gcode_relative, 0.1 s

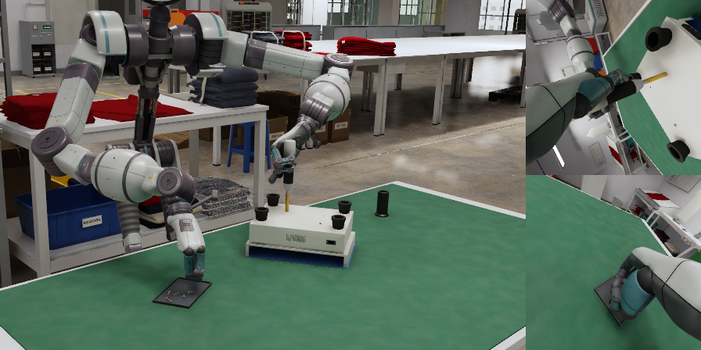R 881 -194 21, 3 7 -100, 96 -28 1, 0, tips 24 50 133, 28 66 135, 9 55 85. L 772 158 244, 86 -23 -45, 33 93 16, 0, tips 84 -118 98, 31 -55 102, 7 -54 92. Base. Camera 2296 -789 715, -84 47 -26, 48 88 3

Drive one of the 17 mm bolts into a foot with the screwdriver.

T1 G91 G1 X-1.8 Y-5.4 Z3.6 A0.0 B0.0 C0.0 S0.6
T2 G91 G1 X0.6 Y0.8 Z-0.6
